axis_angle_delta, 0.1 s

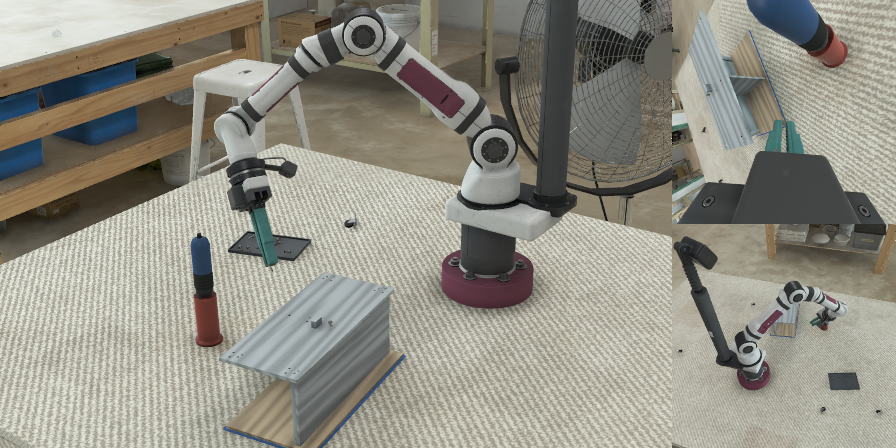R 338 -235 133, 27 52 -81, -34 -73 -59, 6. Camera 1475 824 887, -71 -57 -41, -61 79 -3

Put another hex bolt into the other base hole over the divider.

position: 2.7 2.8 1.0; rotation: -0.48 -0.24 0.85 16.6; gripper: 0.4
